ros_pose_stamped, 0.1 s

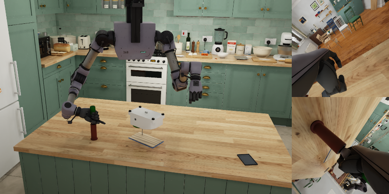R 351 -266 147, 70 70 -15, -70 63 -33, 0, tips 33 78 94, 26 110 121, 5 38 66, -11 32 63, -25 28 65. L 501 300 314, 0 0 -100, -96 26 0, 11, tips 16 -28 108, 23 -65 110, 5 -43 74, -11 -40 66, -27 -38 59. Base. Camera 2016 -204 901, -93 14 -33, 14 99 1
right_pose: {position: {x: 0.3507, y: -0.2657, z: 0.1466}, orientation: {x: -0.406, y: 0.641, z: 0.142, w: 0.636}}
right_gripper: {position: 0.0000}
right_thumb: {thumb_x: 0.0325, thumb_y: 0.0782, thumb_z: 0.0945}
right_index: {index_x: 0.0264, index_y: 0.1097, index_z: 0.1212}
right_middle: {middle_x: 0.0050, middle_y: 0.0379, middle_z: 0.0663}
right_ring: {ring_x: -0.0107, ring_y: 0.0324, ring_z: 0.0635}
right_little: {little_x: -0.0248, little_y: 0.0276, little_z: 0.0651}
left_pose: {position: {x: 0.5007, y: 0.2999, z: 0.3136}, orientation: {x: -0.606, y: 0.795, z: -0.002, w: 0.000}}
left_gripper: {position: 0.0113}
left_thumb: {thumb_x: 0.0159, thumb_y: -0.0279, thumb_z: 0.1080}
left_index: {index_x: 0.0225, index_y: -0.0651, index_z: 0.1101}
left_middle: {middle_x: 0.0050, middle_y: -0.0433, middle_z: 0.0738}
left_ring: {ring_x: -0.0113, ring_y: -0.0401, ring_z: 0.0660}
left_little: {little_x: -0.0270, little_y: -0.0376, little_z: 0.0592}
base: {forward: 0.0000, left: 0.0000, turn_left: 0.000}

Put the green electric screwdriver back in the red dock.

right_pose: {position: {x: 0.3506, y: -0.2656, z: 0.1427}, orientation: {x: -0.407, y: 0.642, z: 0.142, w: 0.634}}
right_thumb: {thumb_x: 0.0326, thumb_y: 0.0780, thumb_z: 0.0937}
right_index: {index_x: 0.0265, index_y: 0.1104, index_z: 0.1215}
right_middle: {middle_x: 0.0070, middle_y: 0.0447, middle_z: 0.0584}
right_ring: {ring_x: -0.0097, ring_y: 0.0413, ring_z: 0.0537}
right_little: {little_x: -0.0258, little_y: 0.0385, little_z: 0.0461}
left_pose: {position: {x: 0.5009, y: 0.2998, z: 0.3137}, orientation: {x: -0.606, y: 0.795, z: -0.002, w: 0.000}}
left_gripper: {position: 0.0116}
left_thumb: {thumb_x: 0.0158, thumb_y: -0.0279, thumb_z: 0.1080}
left_index: {index_x: 0.0225, index_y: -0.0645, index_z: 0.1101}
left_middle: {middle_x: 0.0050, middle_y: -0.0436, middle_z: 0.0738}
left_ring: {ring_x: -0.0113, ring_y: -0.0400, ring_z: 0.0659}
left_little: {little_x: -0.0272, little_y: -0.0376, little_z: 0.0586}
